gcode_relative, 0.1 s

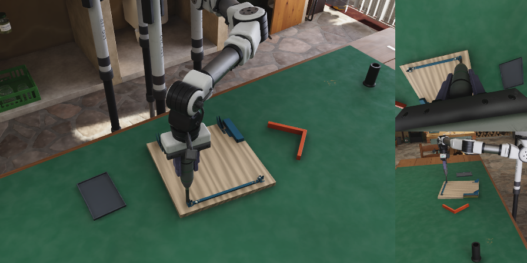R 488 -612 159, 0 0 -100, -64 -77 0, 35. Base. Camera 825 -1199 896, -34 66 -67, 89 46 0

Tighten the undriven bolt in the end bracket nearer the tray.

G91 G1 X-0.6 Y0.2 Z2.8 A0.0 B0.0 C0.0 S0.0
